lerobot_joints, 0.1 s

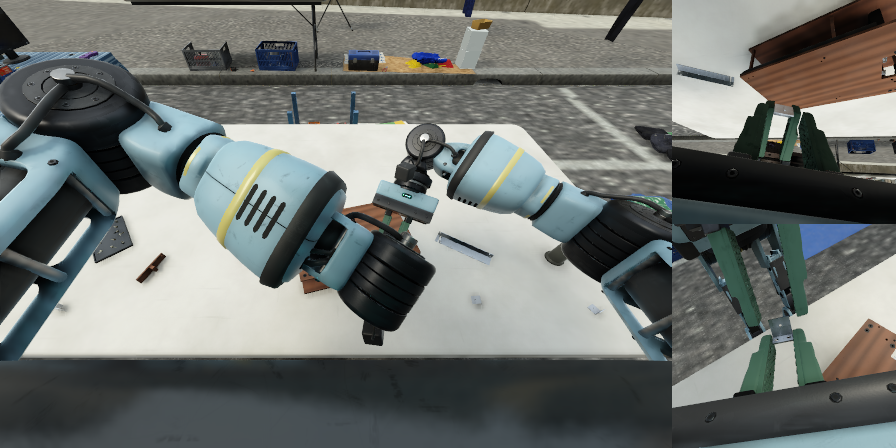R joints 90 29 -75 80 -55 102 78, 411 -96 208, -71 36 -60, 40 91 8, 20. L joints 119 1 -103 121 54 -84 100, 381 -84 230, 58 -19 -79, 41 91 9, 34. Torso joints 456. Base. Camera 159 0 605, 62 0 -78, 0 -100 0
{"right_j1.pos": 90.4, "right_j2.pos": 28.7, "right_j3.pos": -75.5, "right_j4.pos": 80.4, "right_j5.pos": -55.4, "right_j6.pos": 101.5, "right_j7.pos": 77.6, "right_grip.pos": 18, "left_j1.pos": 119.1, "left_j2.pos": 0.9, "left_j3.pos": -103.1, "left_j4.pos": 121.1, "left_j5.pos": 54.0, "left_j6.pos": -84.3, "left_j7.pos": 100.1, "left_grip.pos": 31, "t1.pos": 455.6, "forward.pos": 0.0, "left.pos": 0.0, "turn_left.pos": 0.0}

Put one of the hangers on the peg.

{"right_j1.pos": 90.4, "right_j2.pos": 28.7, "right_j3.pos": -75.4, "right_j4.pos": 80.4, "right_j5.pos": -55.4, "right_j6.pos": 101.5, "right_j7.pos": 77.6, "right_grip.pos": 9, "left_j1.pos": 118.4, "left_j2.pos": 0.8, "left_j3.pos": -103.9, "left_j4.pos": 120.2, "left_j5.pos": 53.0, "left_j6.pos": -83.7, "left_j7.pos": 99.8, "left_grip.pos": 31, "t1.pos": 455.6, "forward.pos": 0.0, "left.pos": 0.0, "turn_left.pos": 0.0}
